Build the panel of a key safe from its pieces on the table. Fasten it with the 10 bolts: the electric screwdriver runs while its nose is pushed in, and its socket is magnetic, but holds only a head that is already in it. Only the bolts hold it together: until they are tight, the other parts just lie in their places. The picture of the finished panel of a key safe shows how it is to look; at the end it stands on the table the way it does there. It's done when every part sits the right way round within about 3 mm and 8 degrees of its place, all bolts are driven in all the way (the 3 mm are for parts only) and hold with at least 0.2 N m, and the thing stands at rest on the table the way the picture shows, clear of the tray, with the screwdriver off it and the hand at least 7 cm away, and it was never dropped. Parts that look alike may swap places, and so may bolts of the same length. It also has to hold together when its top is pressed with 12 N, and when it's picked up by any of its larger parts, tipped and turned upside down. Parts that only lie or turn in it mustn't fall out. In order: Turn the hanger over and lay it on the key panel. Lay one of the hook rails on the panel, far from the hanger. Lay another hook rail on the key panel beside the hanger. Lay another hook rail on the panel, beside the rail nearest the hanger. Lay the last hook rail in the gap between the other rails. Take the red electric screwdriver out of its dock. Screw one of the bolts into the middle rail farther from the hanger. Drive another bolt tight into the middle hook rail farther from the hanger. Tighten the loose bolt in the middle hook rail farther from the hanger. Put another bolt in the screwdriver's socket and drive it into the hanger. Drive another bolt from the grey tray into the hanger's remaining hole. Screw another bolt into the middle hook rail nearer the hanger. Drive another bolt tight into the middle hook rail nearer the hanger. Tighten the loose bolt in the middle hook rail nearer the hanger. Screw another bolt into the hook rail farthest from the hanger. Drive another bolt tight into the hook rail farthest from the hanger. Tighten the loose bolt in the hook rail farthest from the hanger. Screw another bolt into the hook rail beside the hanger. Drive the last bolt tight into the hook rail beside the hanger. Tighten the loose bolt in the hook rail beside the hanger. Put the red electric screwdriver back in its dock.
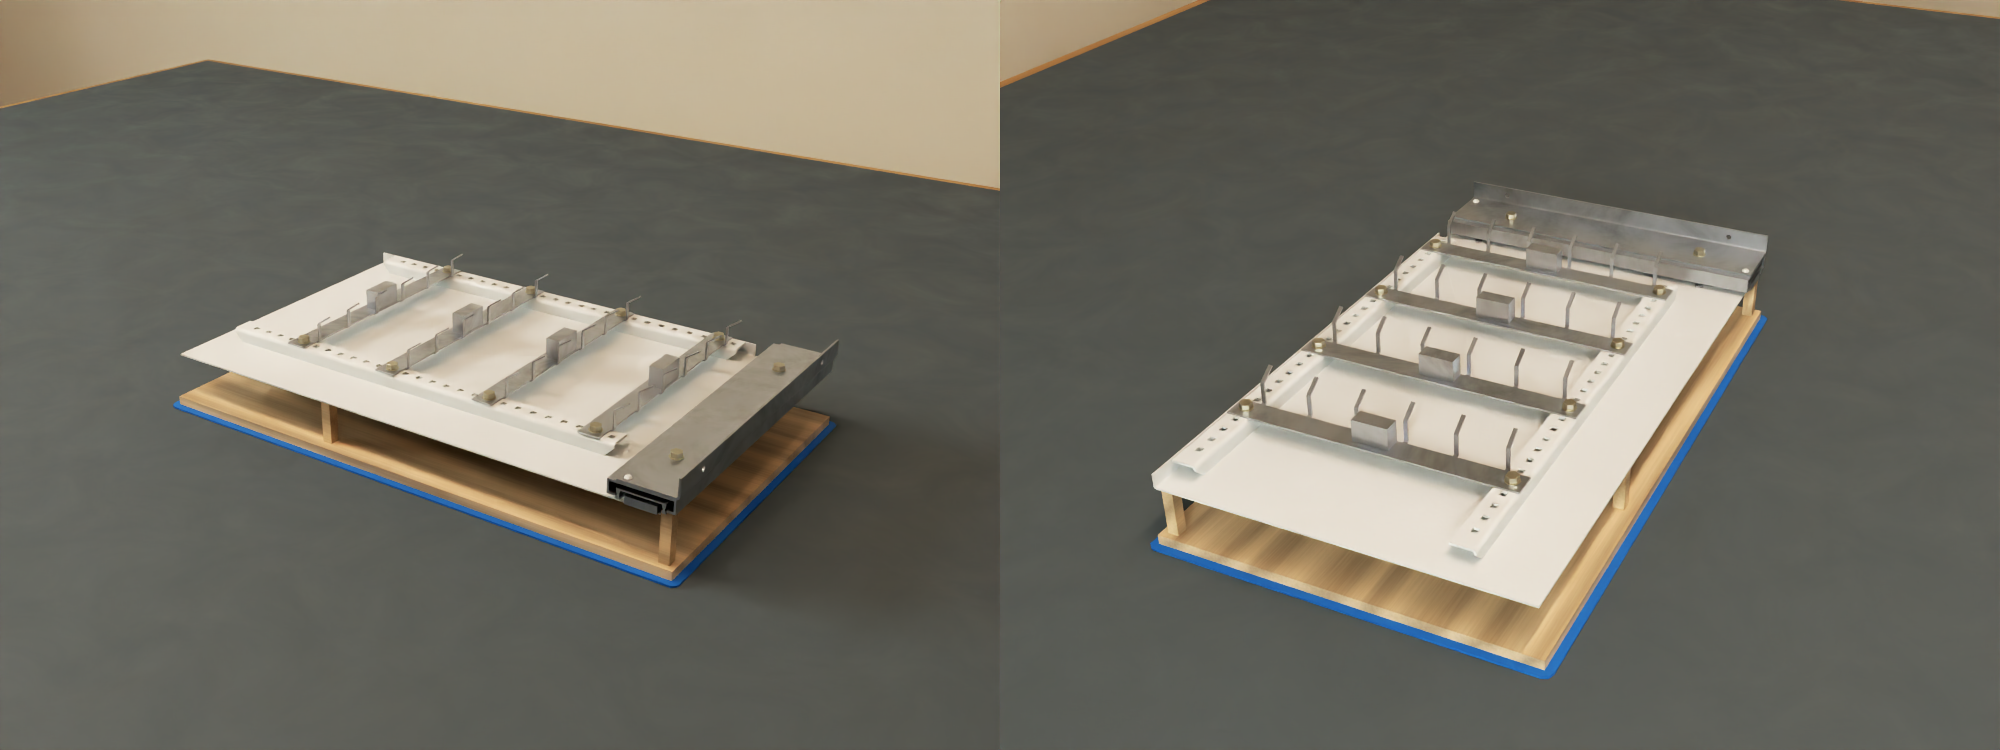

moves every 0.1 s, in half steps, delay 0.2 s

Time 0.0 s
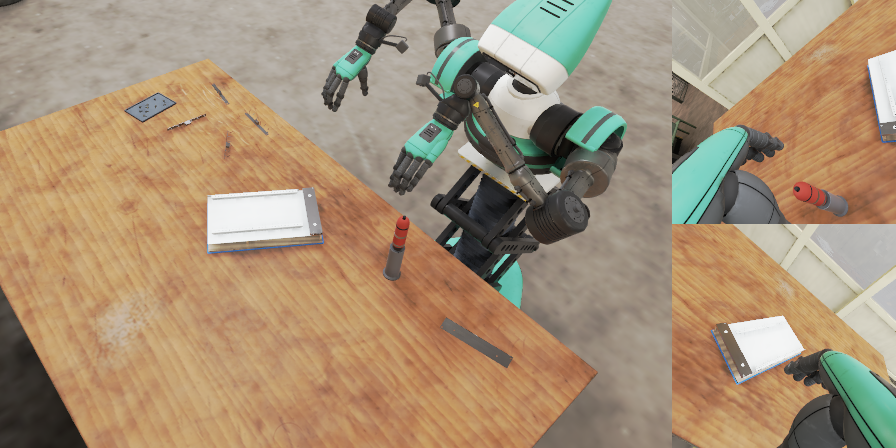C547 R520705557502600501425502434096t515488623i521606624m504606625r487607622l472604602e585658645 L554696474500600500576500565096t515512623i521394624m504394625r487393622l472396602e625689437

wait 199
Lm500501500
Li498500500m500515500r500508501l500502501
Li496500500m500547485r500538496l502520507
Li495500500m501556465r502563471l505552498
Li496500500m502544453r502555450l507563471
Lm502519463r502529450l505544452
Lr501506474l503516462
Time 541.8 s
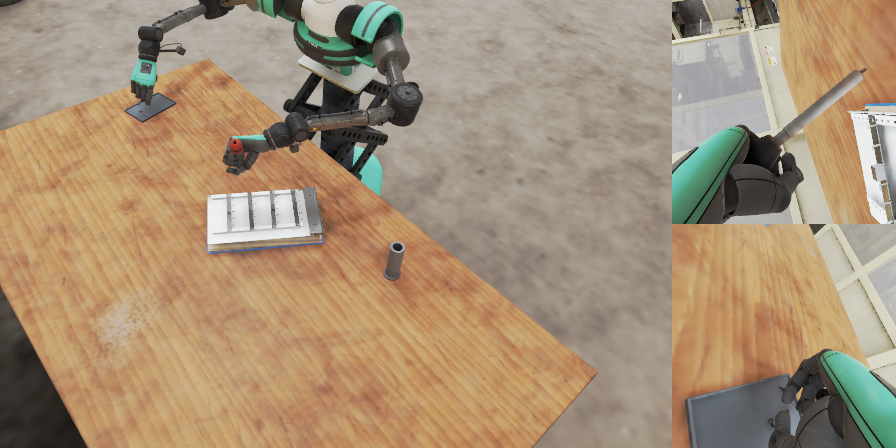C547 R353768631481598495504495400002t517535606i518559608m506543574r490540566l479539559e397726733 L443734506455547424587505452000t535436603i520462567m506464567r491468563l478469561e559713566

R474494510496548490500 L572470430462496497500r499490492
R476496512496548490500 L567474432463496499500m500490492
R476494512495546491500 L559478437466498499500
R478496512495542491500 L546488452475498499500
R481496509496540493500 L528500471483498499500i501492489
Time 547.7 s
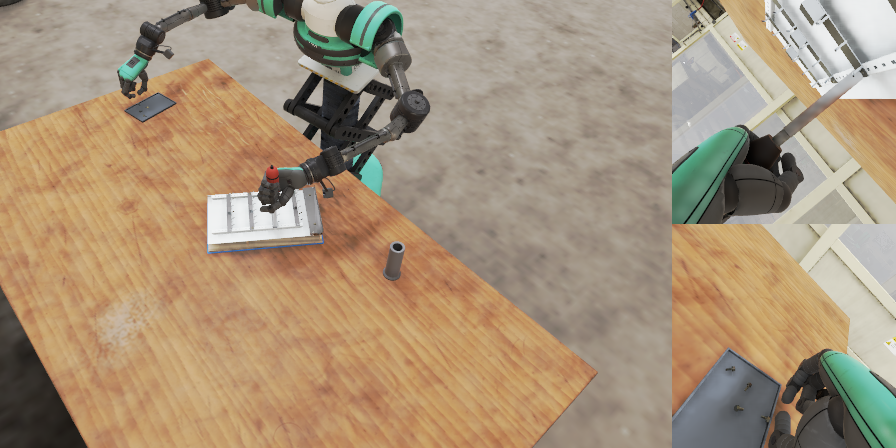C547 R343766636493600497438493422002t517535606i518559608m506543574r490540566l479539559e398726733 L467734477459512409589483458000t535436603i520462567m505464568r491467563l478469561e566722570

L504500504
L503500506
L500500506
L496500504
L494500503501502499500m500490491
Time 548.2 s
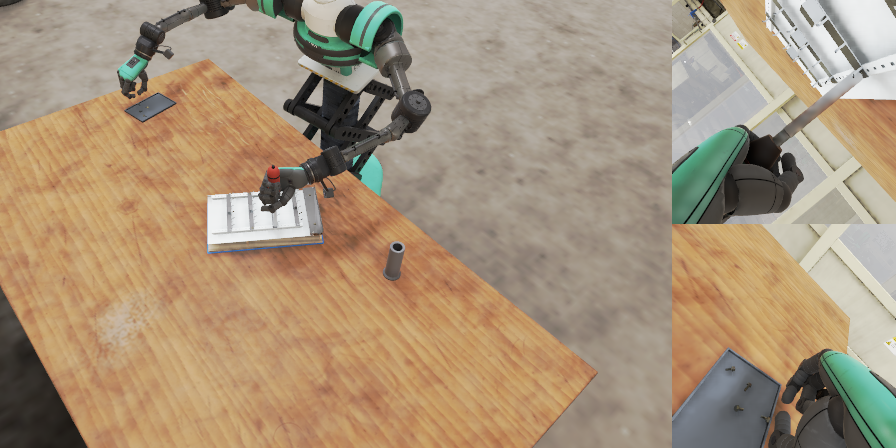C547 R343766636493600497438493422002t517535606i518559608m506543574r490540566l479539559e398726733 L468734477460511409590484458000t535436603i520462568m505464568r491468563l478469561e567722570

L494502500
L496502498
L497502497
L500502497
L503502497
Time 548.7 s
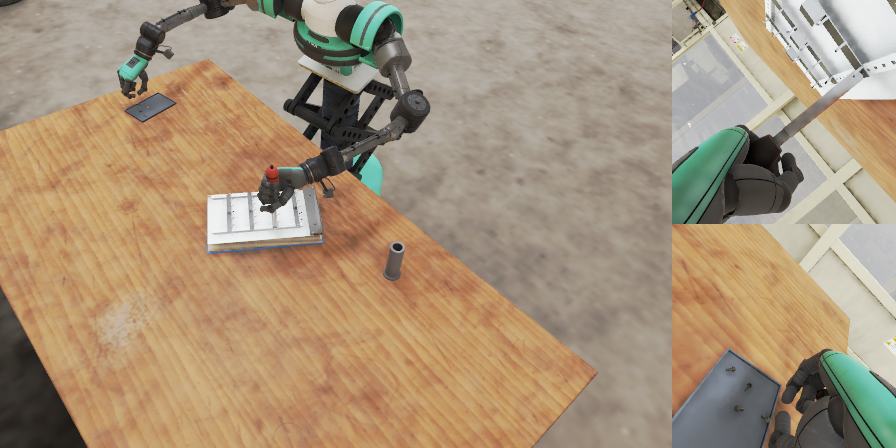C547 R343766636493600497438493422002t517535606i518559608m506543574r490540566l479539559e398726733 L467734477459512409589483458000t535436603i520462567m505464567r491468563l478469561e566722570

L504500499
L504500502m500490492
L503500503
L501500504
hold
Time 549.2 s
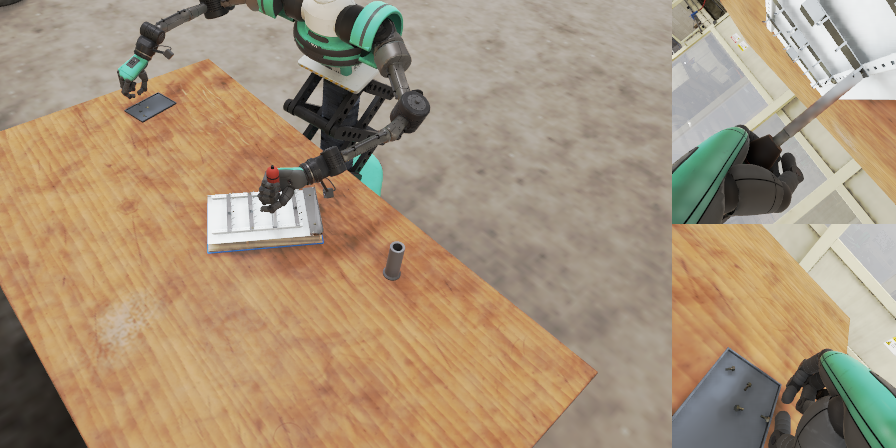C547 R343766636493600497438493422002t517535606i518559608m506543574r490540566l479539559e398726733 L467734477459512410589484458000t535436603i520462567m506464568r491468563l478469561e566722570

L497502503
L496502501
hold
L497500500
L499500499l500492487
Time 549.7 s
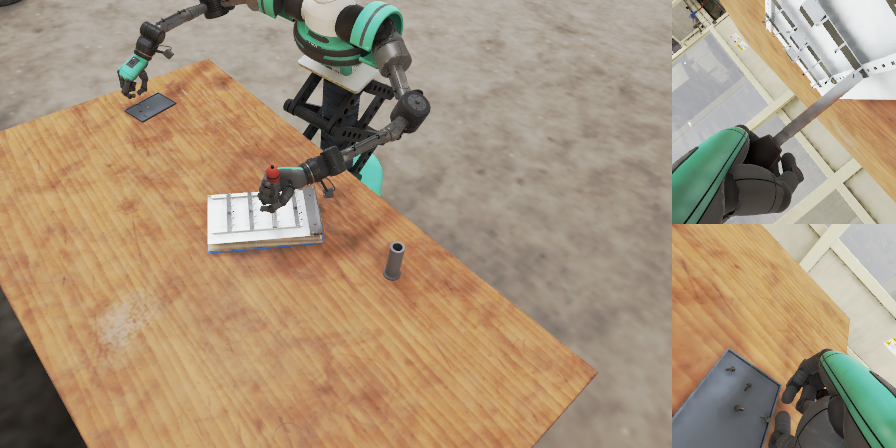C547 R343766636493600497438493422002t517535606i518559608m506543574r490540566l479539559e398726733 L467734477459511409589483458000t535436603i520462567m506464568r491468563l478469561e566722570

hold
L501500499
hold
L501502501
hold
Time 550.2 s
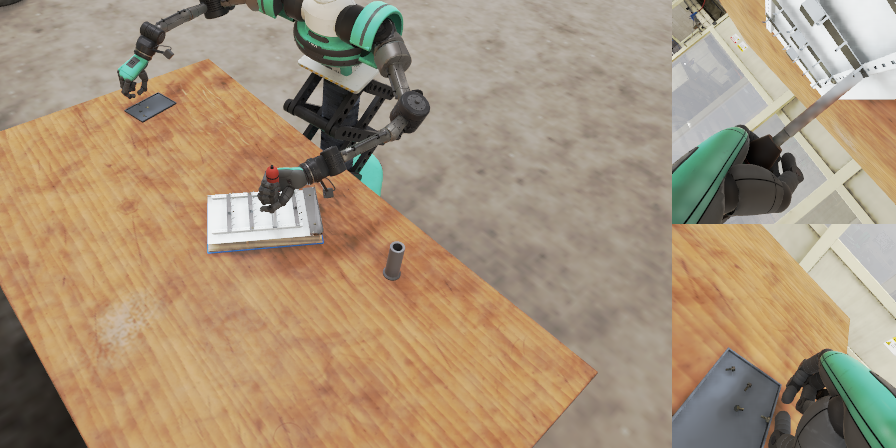C547 R343766636493600497438493422002t517535606i518559608m506543574r490540566l479539559e398726733 L467734477459512410589483457000t535436603i520462567m506464568r491468563l478469561e566722570

hold
hold
hold
hold
hold
L500506500l501491488
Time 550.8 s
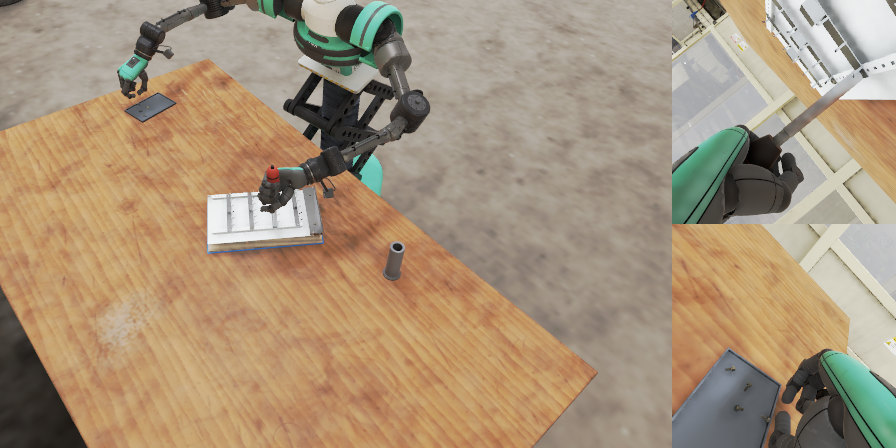C547 R343766636493600497438493422002t517535606i518559608m506543574r490540566l479539559e398726733 L467734477459512409589483458000t535436603i520462567m506464568r491468563l478469561e566722570

L500508500
L500510500r499490492
hold
hold
L499508501
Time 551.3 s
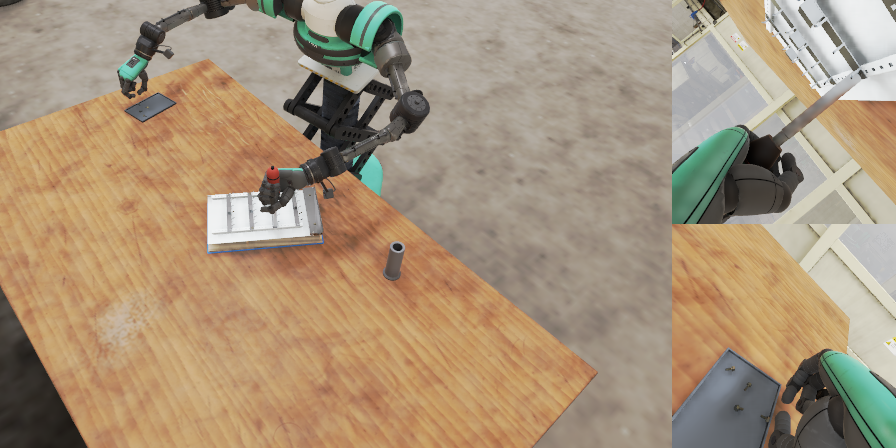C547 R343766636493600497438493422002t517535606i518559608m506543574r490540566l479539559e398726733 L467734477459512409589484458000t535436603i520462567m506464568r491468563l478469561e566722570

L499510501
hold
hold
hold
L499510501
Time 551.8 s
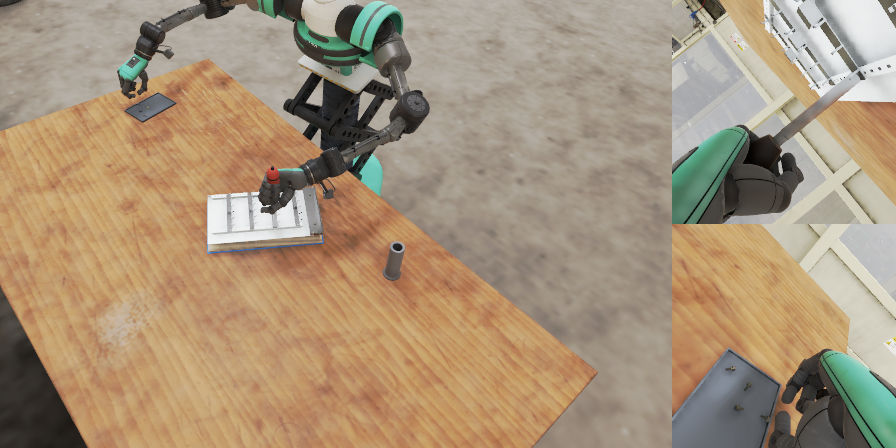C547 R343766636493600497438493422002t517535606i518559608m506543574r490540566l479539559e398726733 L467735477459512409589484458000t535436603i520462567m506464568r491468563l478469561e566723570

hold
hold
hold
hold
L499510501i500492489l500492488
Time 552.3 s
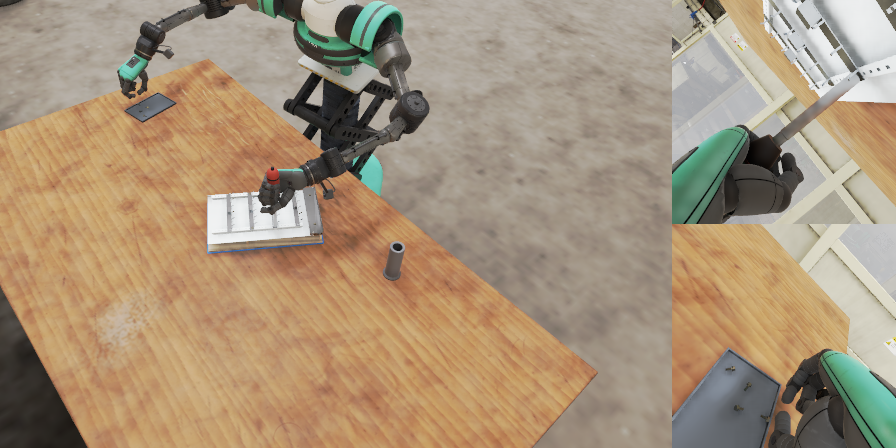C547 R343766636493600497438493422002t517535606i518559608m506543574r490540566l479539559e398726733 L467735477459512409589484458000t535436603i520462567m506464568r491468563l478469561e566723570

Lr498491491
hold
hold
L500510500
hold
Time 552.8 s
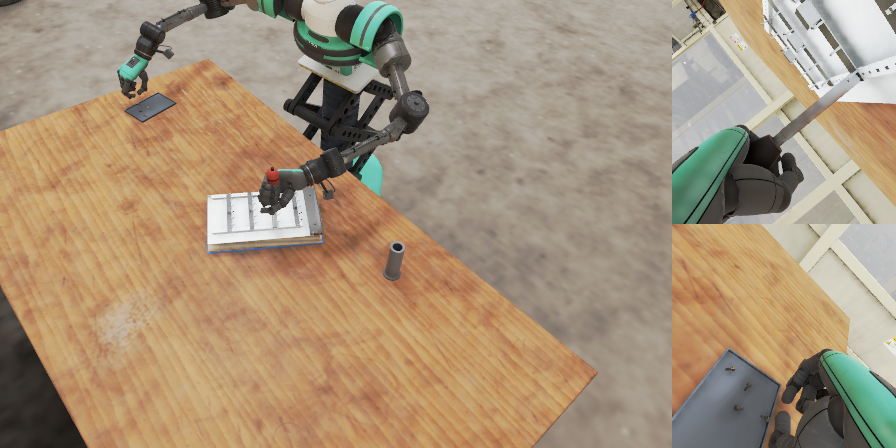C547 R343766636493600497438493422002t517535606i518559608m506543574r490540566l479539559e398726733 L467735477459512409589484458000t535436603i520462567m506464568r490468563l478469561e566723570

hold
L499510501
Lr499490492
hold
hold
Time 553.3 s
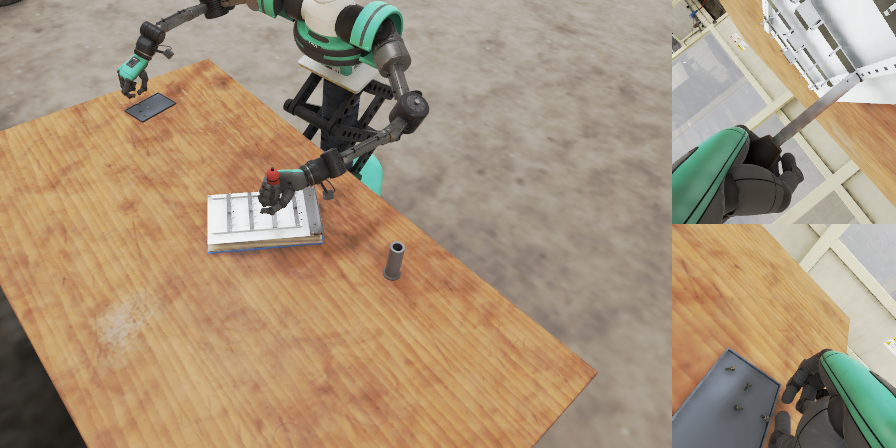C547 R343766636493600497438493422002t517535606i518559608m506543574r490540566l479539559e398726733 L467735477459512409589484458000t535436603i520462567m506464568r490468563l478469561e565723570

Lm499490491
Li501492489
Lr499490492
hold
Lm500490492e442616540
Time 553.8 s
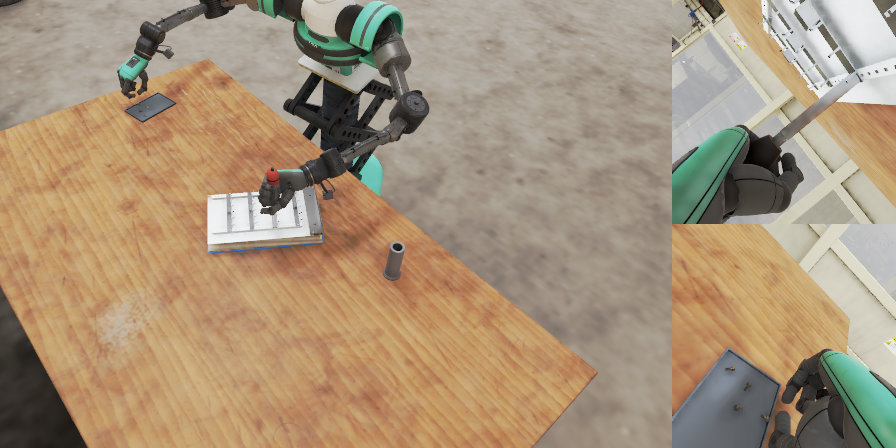C547 R343766636493600497438493422002t517535606i518559608m506543574r490540566l479539559e398726733 L467735477460512409589484458000t535436603i520462567m505464567r490468563l478469561e566723570

L500508500
L510510496
L513504493
L503488500r500491492
L503486500
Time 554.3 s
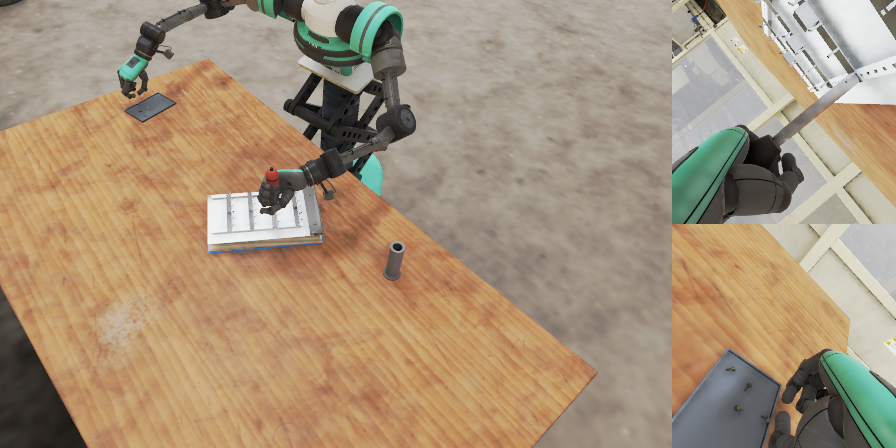C547 R343766636493600497438493422002t517535606i518559608m506543574r490540566l479539559e398726733 L467736477458512410588483456000t535436603i520462567m505464567r491468563l478469561e558736574

L501476501
L501466501
L500466503
L500478500
L500488500r499491492
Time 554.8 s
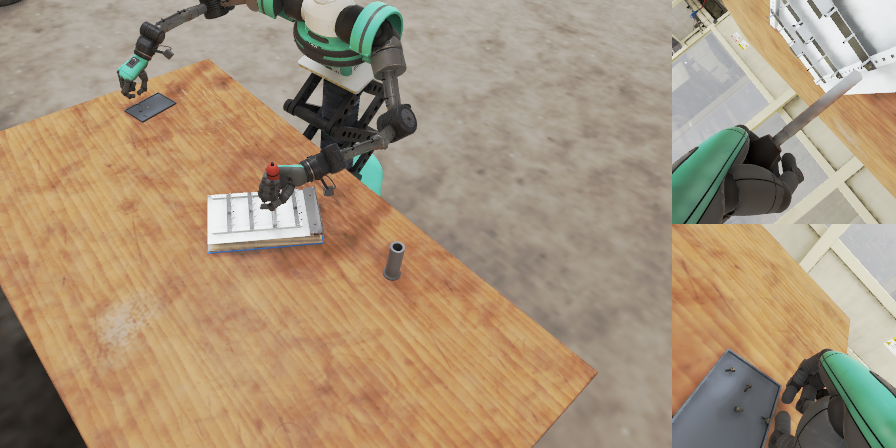C547 R343766636493600497438493422002t517535606i518559608m506543574r490540566l479539559e398726733 L467731477459511409589484458000t535436603i520462567m505464567r491468563l478469561e559736574

hold
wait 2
L500498500r498491492
L498498510500502500500i501491490l501491487
L493498528500506500500
L488500552500510500500
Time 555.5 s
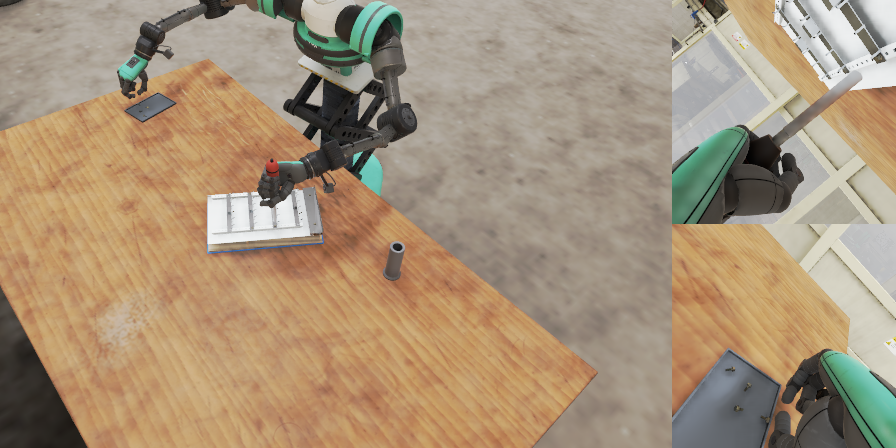C547 R343766636493600497438493422002t517535606i518559608m506543574r490540566l479539559e398726733 L467729477459511409589483458000t535436603i520462567m505464567r491468563l478469561e559734574

L483498576503514500500
L483498593503516500500
L484498600501518499500e549502517
L482500601500520500500
L478500600500520500500
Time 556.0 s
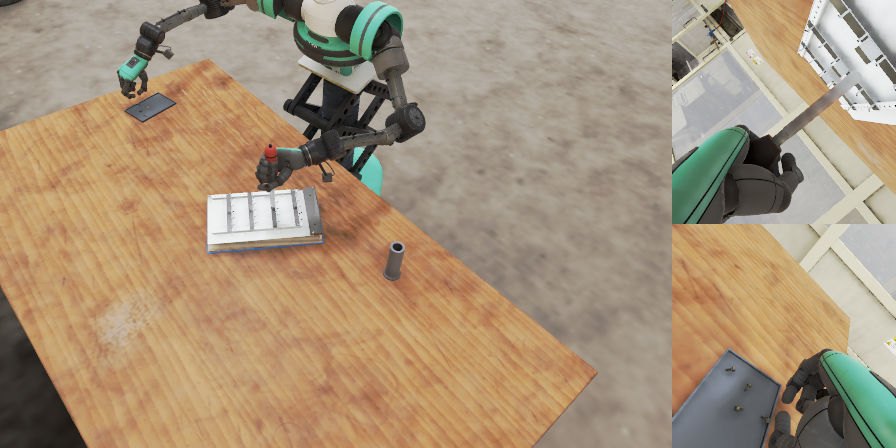C547 R343766636493600497438493422002t517535606i518559608m506543574r490540566l479539559e398726733 L463729494450511414584484449000t535436603i520462567m505464567r490468563l478469561e566737577

L478500591503518500500l500492488
L482498572501514499500
L489498546501510499500r499491491
L495498521
hold
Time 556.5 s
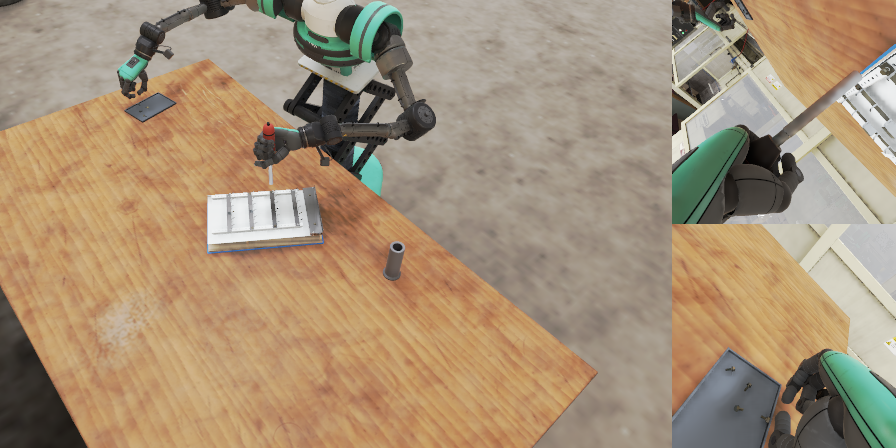C547 R343766636493600497438493422002t517535606i518559608m506543574r490540566l479539559e398726733 L458729516438511422576483437000t535436603i520462568m505464567r490468563l478469561e574737580

hold
L501498501m500489492
L501498501
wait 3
Li500492489r500490492
hold
L502498493
L504496480m500490492
L505498473
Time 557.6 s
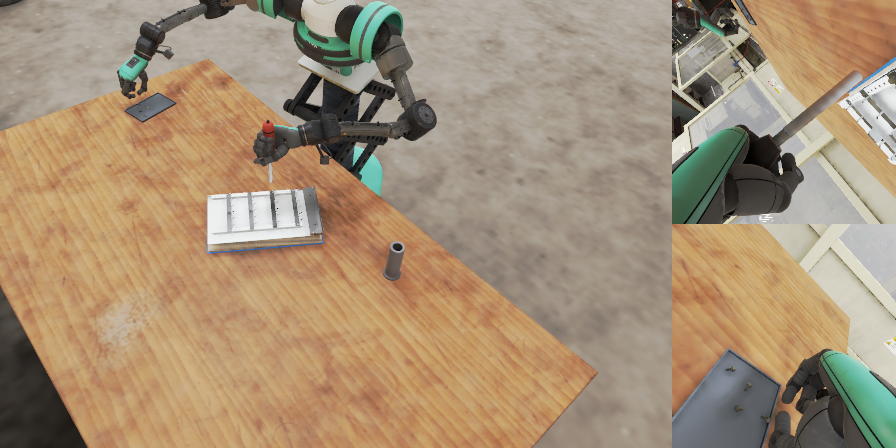C547 R343766636493600497438493422002t517535606i518559608m506543574r490540566l479539559e398726733 L458729517437511423575484436000t535436603i520462567m506464568r491467563l478469561e575737581

L505502473i501492489r499491492
L503508483
L502510493r498491492
L500514500
L501514501
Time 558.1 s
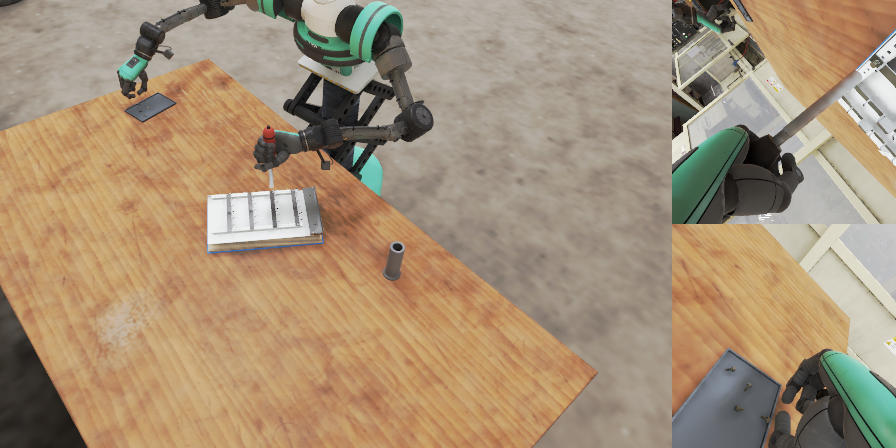C547 R343766636493600497438493422002t517535606i518559608m506543574r490540566l479539559e398726733 L459730512437511423575484436000t535436603i520462567m506464568r491467563l478469561e572738580

L501512501
hold
hold
hold
hold
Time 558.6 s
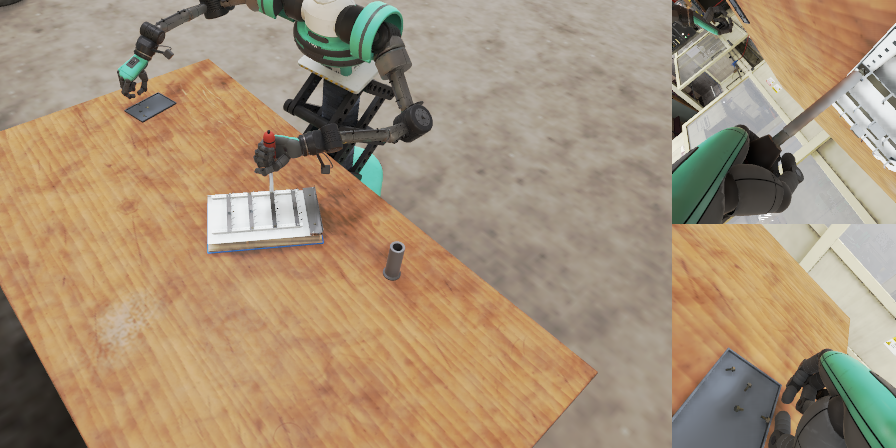C547 R343766636493600497438493422002t517535606i518559608m506543574r490540566l479539559e398726733 L459733512437511423575484436000t535436603i520462567m506464568r491468563l478469561e572740581

hold
L500498500
L499498499
hold
hold
Lm499490492
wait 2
L500500500
L500506503
L500512503
L501516501r500491492
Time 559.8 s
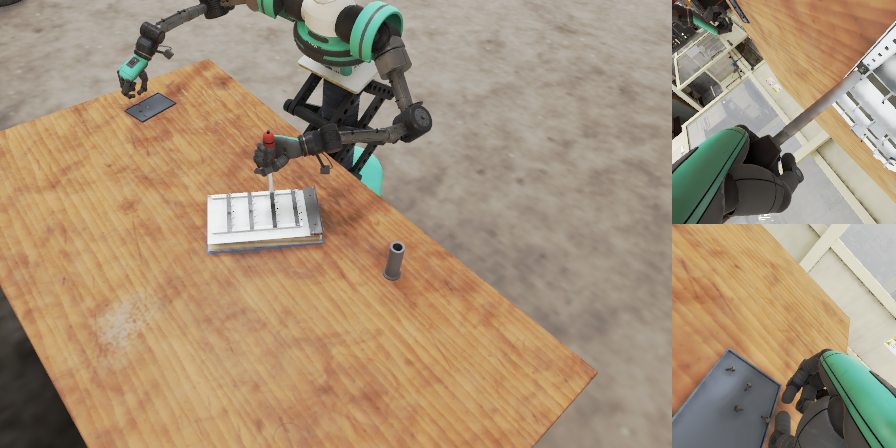C547 R343766636493600497438493422002t517535606i518559608m506543574r490540566l479539559e398726733 L458733511437511423575484436000t535436603i520462567m505464568r491468563l478469561e572740581

L500518500
L499514499
hold
L499510499m500490492
hold
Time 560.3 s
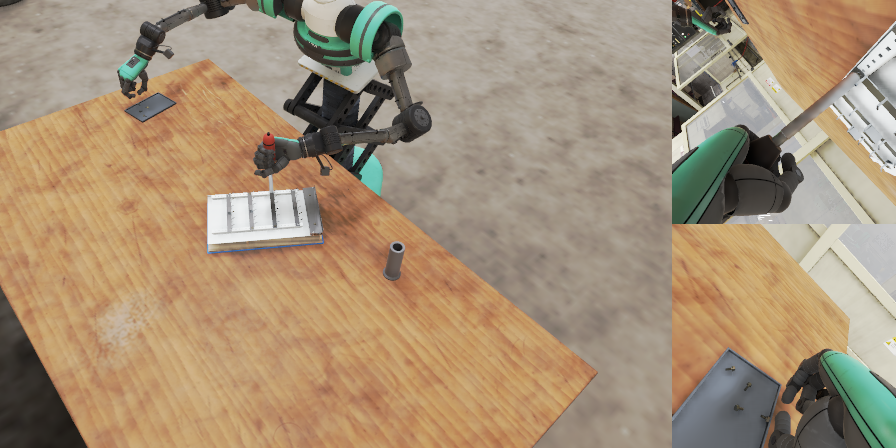C547 R343766636493600497438493422002t517535606i518559608m506543574r490540566l479539559e398726733 L458735511437512423575484436000t535436603i520462567m505464568r491468563l478469561e572740581

L501510499
Lr499491492
L501512501
hold
hold
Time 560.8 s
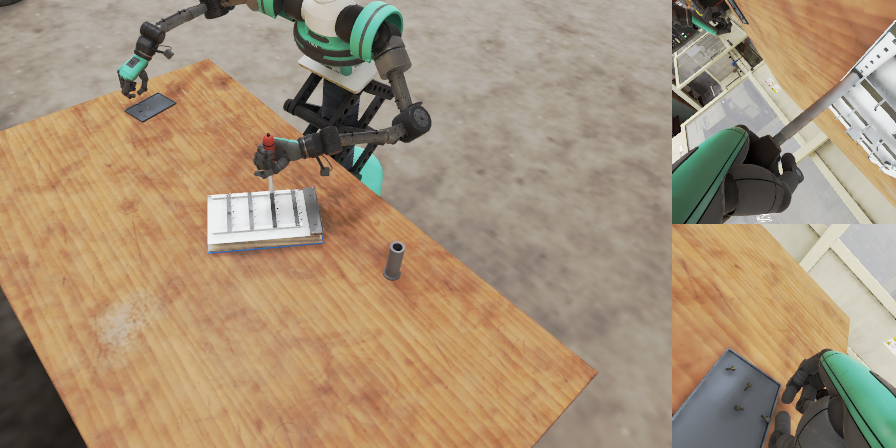C547 R343766636493600497438493422002t517535606i518559608m506543574r490540566l479539559e398726733 L458735511437512423575484436000t535436603i520462567m505464568r491468563l478469561e571740581

L499510501
hold
L497512500l501491488
Lr498491492
hold
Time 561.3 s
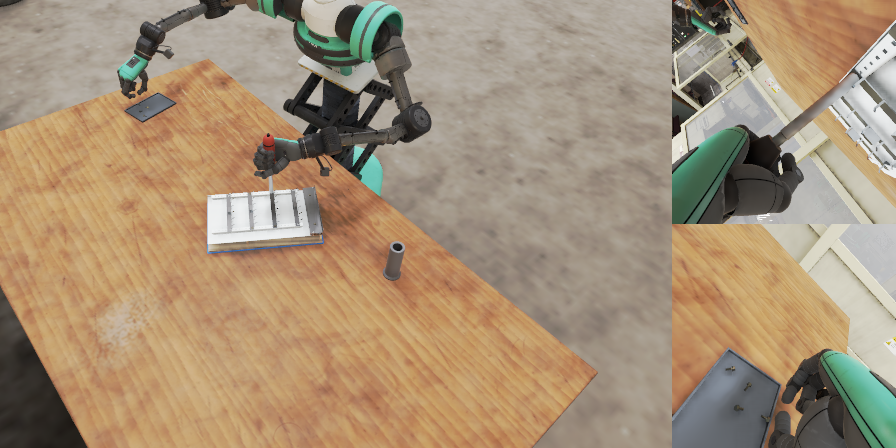C547 R343766636493600497438493422002t517535606i518559608m506543574r490540566l479539559e398726733 L458735511437512423575484436000t535436603i520462567m505464568r491468563l478469561e572741581

L500510497
hold
L500510500
L501512501i500492489m500490492
hold
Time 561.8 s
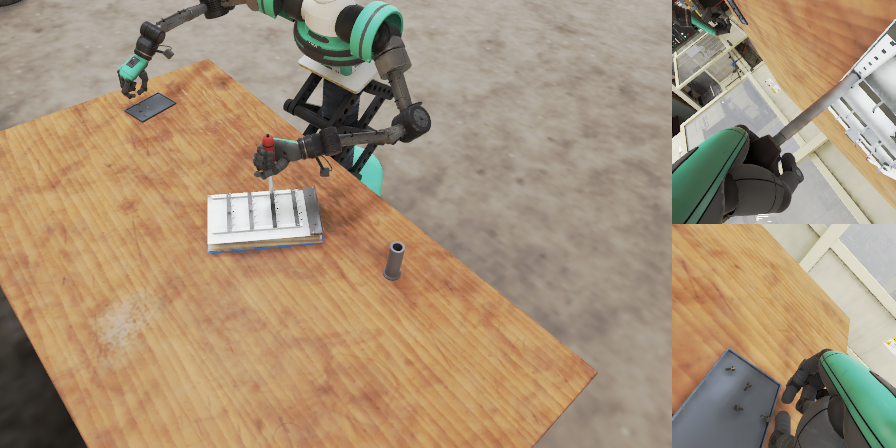C547 R343766636493600497438493422002t517535606i518559608m506543574r490540566l479539559e398726733 L458736511437513423575484436000t535436603i520462567m505464568r490468563l478469561e571741581

Lr499491492
hold
hold
Ll500492488
L500512500
Lr500490492
hold
Li501492489
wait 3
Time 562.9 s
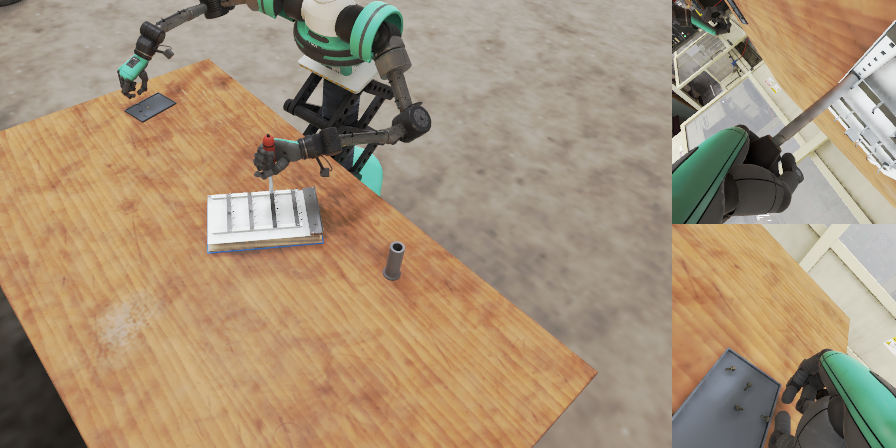C547 R343766636493600497438493422002t517535606i518559608m506543574r490540566l479539559e398726733 L458736511437512423575484436000t535436603i520462567m505464567r491467563l478469561e571741581

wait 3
L500508500r499491492
L500502500
L500494500
L500490500
L500484500
L500474500r498491491
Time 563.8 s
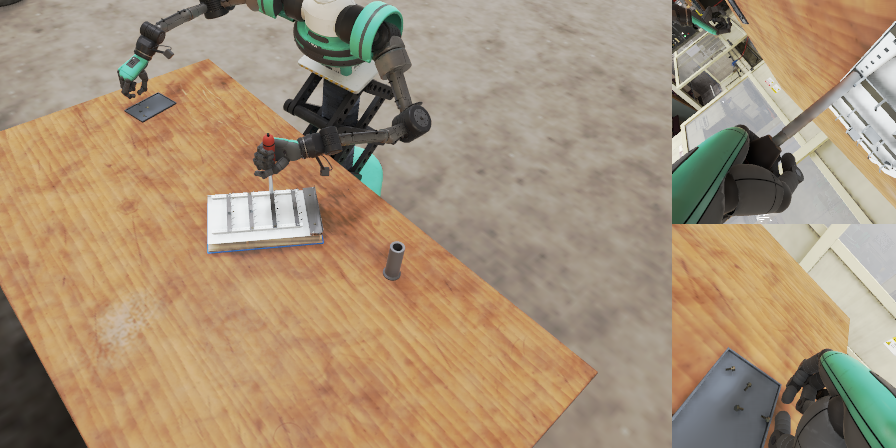C547 R343766636493600497438493422002t517535606i518559608m506543574r490540566l479539559e398726733 L458735511437512423575484436000t535436603i520462567m505464567r491468563l478469561e571740581

L500466500
L500476503
L499484501
L500492500
hold
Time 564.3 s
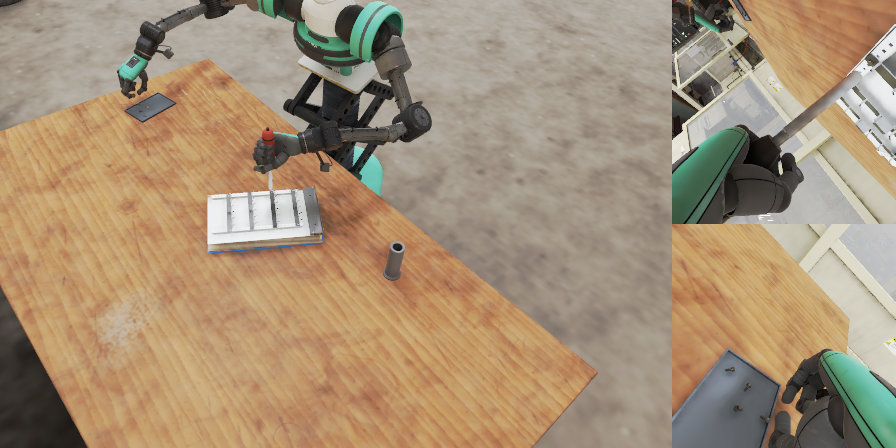C547 R343766636493600497438493422002t517535606i518559608m506543574r490540566l479539559e398726733 L458730511437511423575484436000t535436603i520462567m506464567r490468563l478469561e571739580

hold
Lr499490492
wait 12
Lr499490492
hold
hold
hold
hold
hold
hold
hold
hold
hold
hold
Ll501491488
hold
hold
hold
hold
hold
hold
R500502500
R501514501500494500500
R501528501500490500500
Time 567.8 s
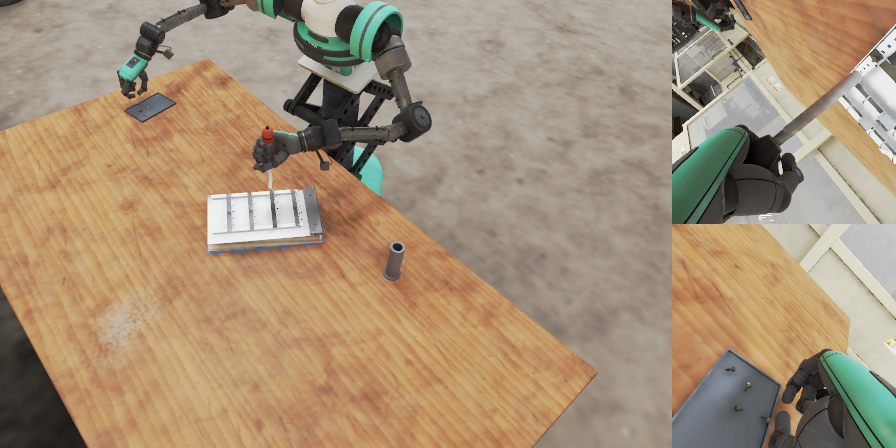C547 R343766636493600497438493422002t517535606i518559608m506543574r490540566l479539559e398726733 L458729511437511423575484436000t535436603i520462567m506464567r491467563l478469561e571739580

R501538501499488501500
R500538500499490501500 Lr499491491
R500528500
R500516500
R501506501 Ll500492488
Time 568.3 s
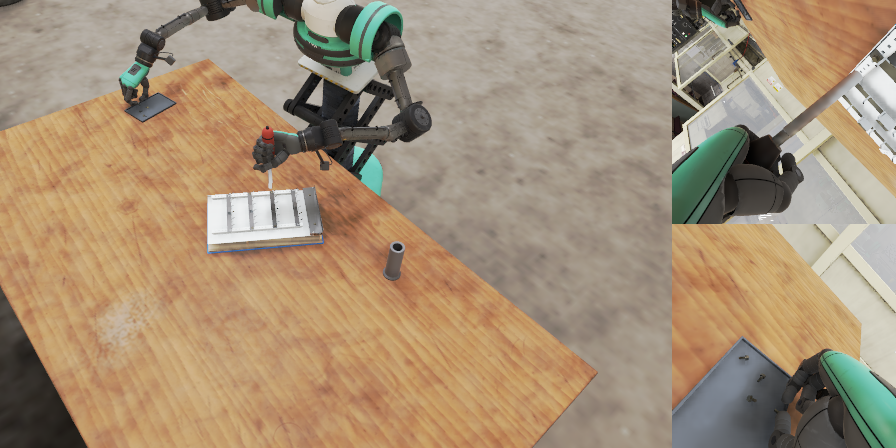C547 R343774636493600496444493417002t517535606i518559608m506543574r490540566l479539559e398728734 L458729511437511423575484436000t535436603i520462567m506464567r491468563l478469561e571739580

hold
Li500491490
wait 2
R499500501
hold
R500502500
Lm499490492
hold
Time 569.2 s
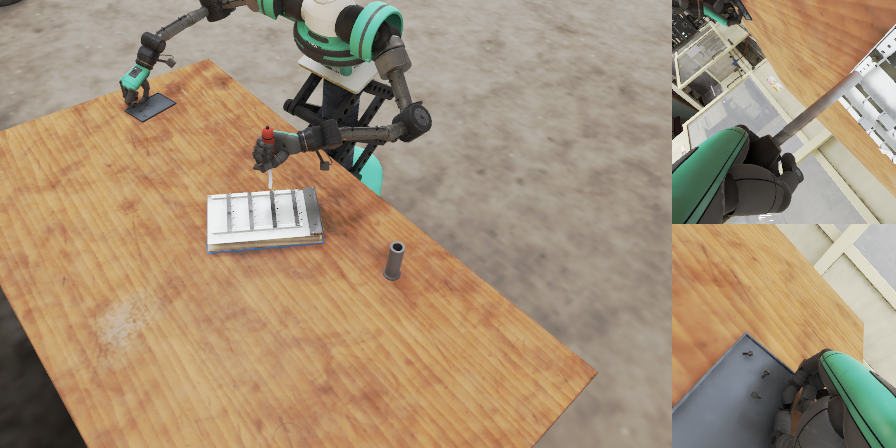C547 R343775636493600496444493417002t517535606i518559608m506543574r490540566l479539559e399729734 L458729511437511423575484436000t535436603i520462568m506464567r491468563l478469561e571739580

Ri500499500 Li501492489
Rt500505501i500495500 Lr499490492
hold
Rt500504500i501495499
Ri501495500 Lm500490492
Rt500503500i501496500
Ri500497500
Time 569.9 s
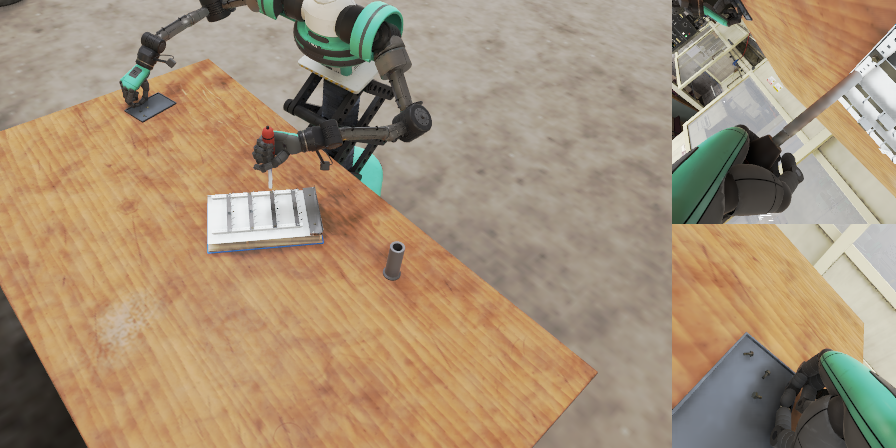C547 R343775636493600496444493417000t518539606i519554608m506543574r490540566l479539559e399729733 L458729511437511423575484436000t535436603i520462567m505464568r491467563l478469561e571739580

Rt500500499i500499499
Rt500501498i500497498m500500498r500501498l500500499
Rm500500497r500500497l500500497
Rt500503498i500496498m500500497
Rt500503499m500500497r500500497
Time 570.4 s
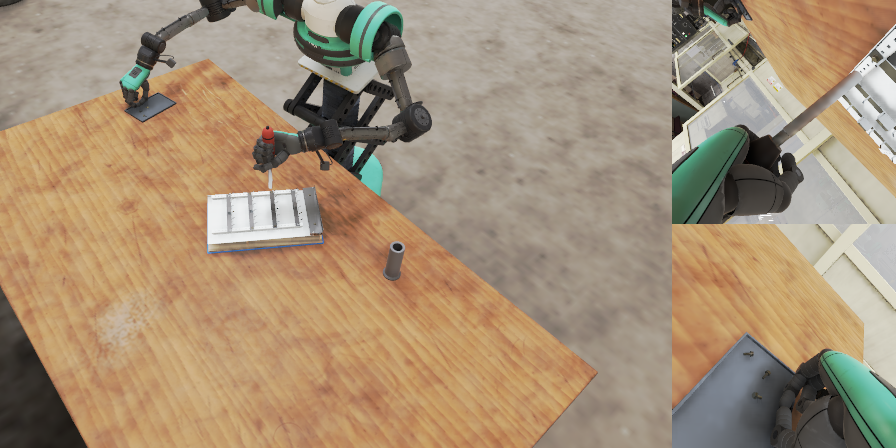C547 R343775636493600496444493417000t518539606i519552608m506543573r490540565l479539559e399729733 L458729511437511423575484436000t535436603i520462567m505464568r491467563l478469561e571739580

Rm500500497r500500497l500500498
Rm500500497l500501498
Rm500500497r500501498
Rl500501498
Rr500501499
Rr500501499
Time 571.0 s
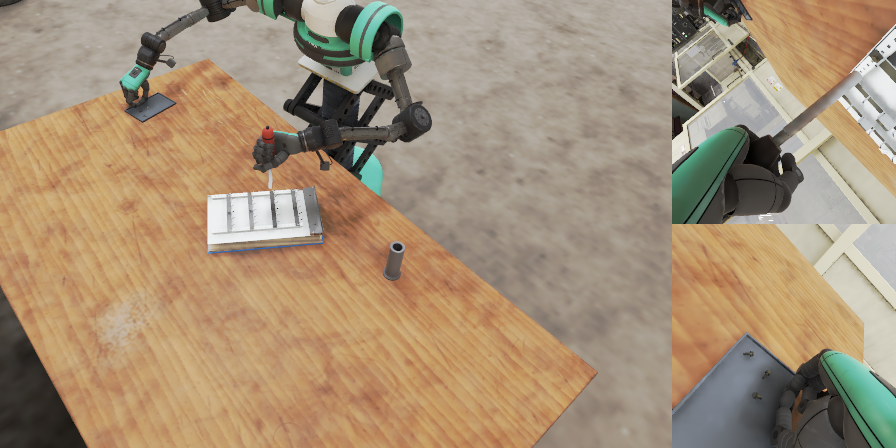C547 R343775636493600496444493417000t518539606i519552608m506544568r490540561l479540555e399729733 L458729511437511423575484436000t535436603i520462567m505464568r491467563l478469561e571739580

hold
Lm500490492
Re512528492
R499496501
R499490501i501497498m500501499
R500482500500500500500
R500476500
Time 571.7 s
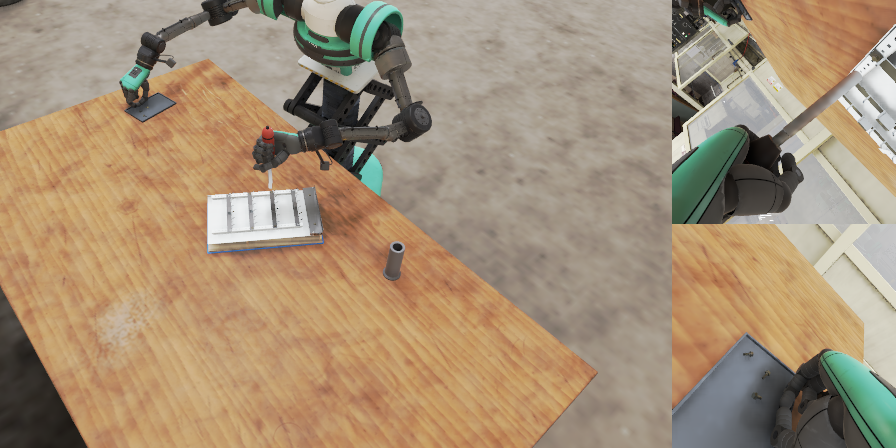C547 R343775636493600496444493417000t518539606i519552608m506544567r490542559l479541553e400732733 L458729511437511423575484436000t535436603i520462567m506464568r491468563l478469561e571738580

R501470501
R501466501
R501466501
R500470500
R500482500
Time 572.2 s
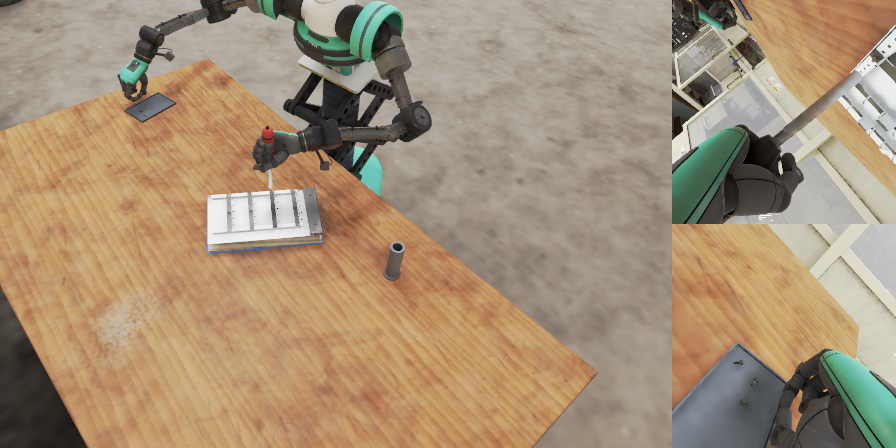C547 R343769636493600496444493417000t518539606i520552608m506545566r490542559l479541553e399730733 L458729511437511423575484436000t535436603i520462567m506464568r491467563l478469561e571738580

hold
Lr499491491
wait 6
R501498501500498500500
R506498497501490501500 L501492501
R512500495503478503500 L499486501
R523504489504460504500 L484486512506500497500i501492488
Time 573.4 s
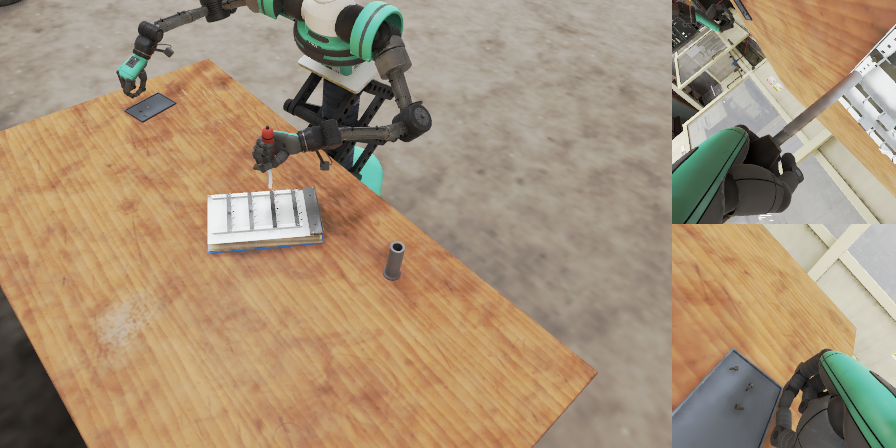C547 R343766636493600496445493417000t518539606i520552608m506545566r490542559l479541553e399729733 L458729511437511423575484436000t535436603i520462567m506464568r491468563l478469561e571738580

R532506487505446506500 L467494526513498496500
R536506486505440509500 L446504545520496495500r499490492
R536504486504438510500 L433514557524496494500
R536504486504436510500 L424520562527496494500
R536504486503436509500 L422522560528494495500
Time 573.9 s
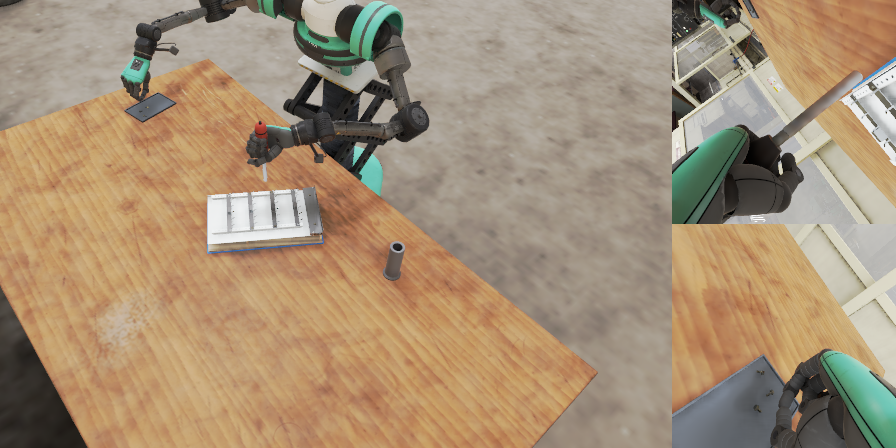C547 R348766633491600497472494404000t518539606i520552608m506545566r490542559l479541553e398729731 L454728514438516423576486436000t535436603i520462567m506464567r491468563l478469561e568737578

R534504487501436510500 L420526558528494495500
R534504487500436511500 L420528558530496497500
R534504487500438511500 L423528558528496498500
R534506487498438510500 L426528558528496498500i500492489
R534504487497436508500 L427528557528496498500
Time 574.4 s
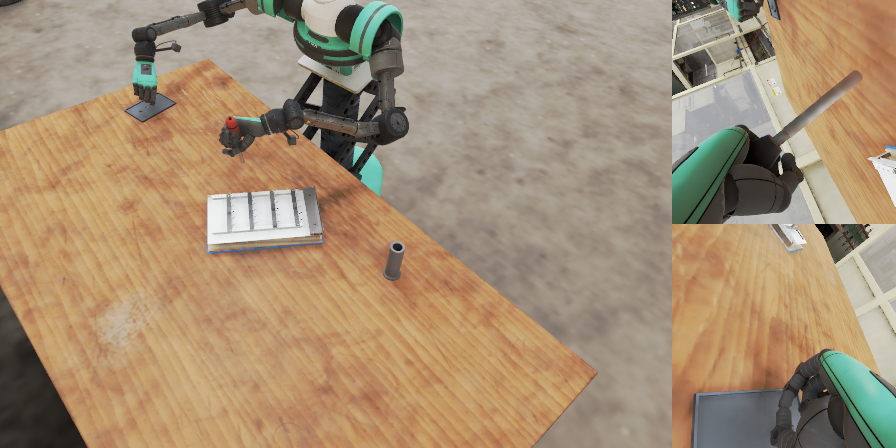C547 R357768629484598491533497405000t518539606i520552608m506545566r490542559l479541553e398732726 L432736531443539427578499438000t535436603i520462567m506464568r491468563l478469561e552741577

R534504487495436510500 L426528558528496501500
R534504487494438508500 L426528558528496501500
R534506487494438508500 L426526558527496502500
R532504487493438507500 L426526558528496504500
R533506486493436507500t501503499 L426528558528496504500r498491492
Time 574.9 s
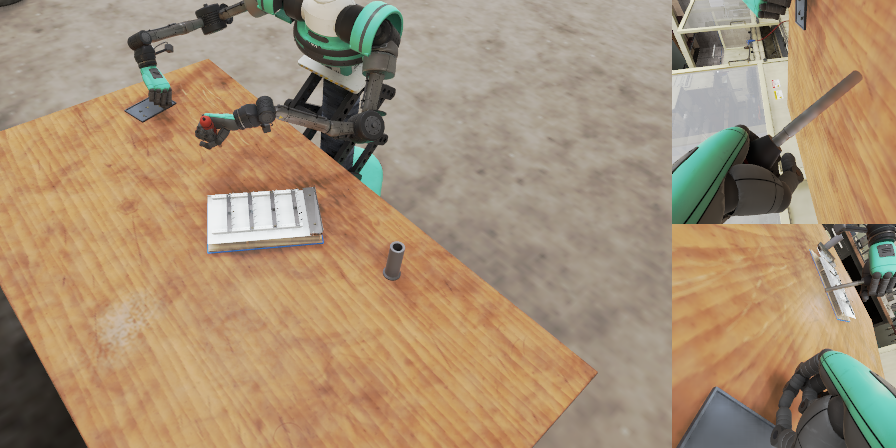C547 R366769625484596479577499437000t518539606i520552608m506545566r490542559l479541553e397734717 L413744545446556437581513442000t535436603i520462567m506464568r491468563l478469561e534746582

R533504486491436505500 L424530560527496505500e441502525
R533504486491438505500 L423530558525496507500e449488512
R530508488490442504500 L422530557527496508500e449486515
R526510487491448503500 L423528555527496508500i501492489
R517514492496466501500 L424528557527496508500
